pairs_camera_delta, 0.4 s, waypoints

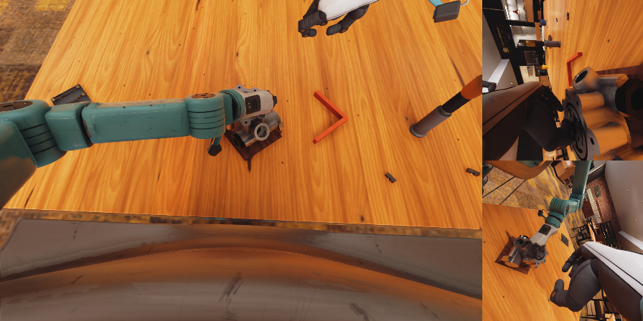R 151 -246 446, -10 5 99, -98 16 -11, 10, tips 17 30 107, 18 64 108, 7 44 74. L 29 -156 588, -7 -39 92, -99 15 -2, 10, tips 17 -29 106, 18 -65 108, 7 -44 74. Base. Head 3 66. Camera 594, 0 -40 -92

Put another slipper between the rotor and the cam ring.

R: grip=-1 index index_x=+0 index_y=+0 index_z=+0 middle middle_x=+0 middle_y=+0 middle_z=+0 | L: position x=+0 y=-3 z=-7 grip=-1 thumb thumb_x=+1 thumb_y=+1 thumb_z=+0 index index_x=+0 index_y=+0 index_z=+0 middle middle_x=+0 middle_y=+0 middle_z=+0
